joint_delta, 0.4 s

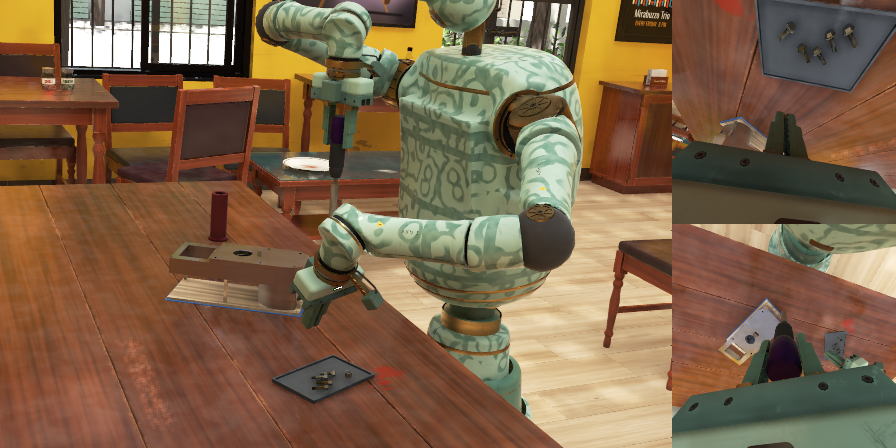R joints 120 22 -84 121 151 -112 108, 326 -42 1102, 0 0 -100, -49 87 0, 35. L joints 65 56 -74 106 109 -73 -10, 456 190 846, 2 -48 -88, 96 26 -12, 4. Torso joints 298. Base. Camera 1017 1432 1423, -41 -87 -29, -91 41 8

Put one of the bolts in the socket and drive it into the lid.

R502499500499502499500490 L368518584572623660261496
